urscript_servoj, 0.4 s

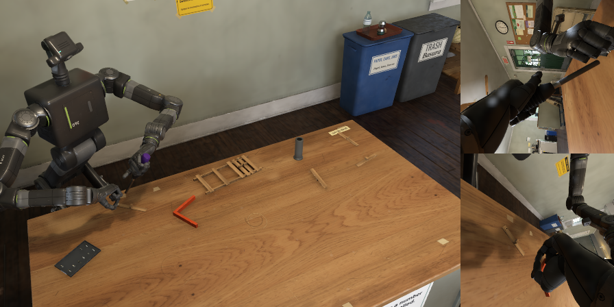R joints 53 56 -57 99 115 -63 -98, 449 -174 870, 33 33 -89, -42 89 17, 0, tips 17 40 106, 19 52 108, 7 45 62, -10 43 56, -22 42 51. L joints 72 19 -67 88 -103 27 122, 578 -120 1025, 70 -44 -55, 27 89 -37, 0, tips 64 -97 79, 21 -34 81, 5 -28 68, -11 -27 64, -29 -45 75. Torso joints 272. Base. Camera 1560 -864 2001, -49 64 -59, 81 58 -5
servoj([0.9291, 0.9820, -0.9918, 1.7219, 2.0055, -1.0957, -1.7036]) # right
rq_move(255) # right
set_thumb([0.017, 0.040, 0.106]) # right
set_index([0.019, 0.052, 0.108]) # right
set_middle([0.007, 0.045, 0.062]) # right
set_ring([-0.010, 0.043, 0.056]) # right
set_little([-0.022, 0.042, 0.051]) # right
servoj([1.2537, 0.3388, -1.1723, 1.5404, -1.8039, 0.4679, 2.1278]) # left
rq_move(255) # left
set_thumb([0.064, -0.097, 0.079]) # left
set_index([0.021, -0.034, 0.081]) # left
set_middle([0.005, -0.028, 0.068]) # left
set_ring([-0.011, -0.027, 0.064]) # left
set_little([-0.029, -0.045, 0.075]) # left
set_torso([0.272])
set_base([0.000, 0.000, 0.0000])

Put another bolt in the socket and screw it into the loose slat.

servoj([0.8208, 0.9996, -0.9263, 1.7782, 2.0521, -0.9905, -2.0430]) # right
set_thumb([0.019, 0.054, 0.098]) # right
set_index([0.023, 0.036, 0.094]) # right
set_middle([0.007, 0.045, 0.063]) # right
set_ring([-0.011, 0.042, 0.056]) # right
set_little([-0.021, 0.041, 0.051]) # right
servoj([1.2546, 0.3384, -1.1727, 1.5393, -1.8020, 0.4710, 2.1298]) # left
set_thumb([0.064, -0.096, 0.080]) # left
set_index([0.021, -0.034, 0.078]) # left
set_middle([0.005, -0.029, 0.065]) # left
set_ring([-0.011, -0.028, 0.061]) # left
set_little([-0.029, -0.045, 0.074]) # left
set_base([0.000, 0.000, -0.0002])
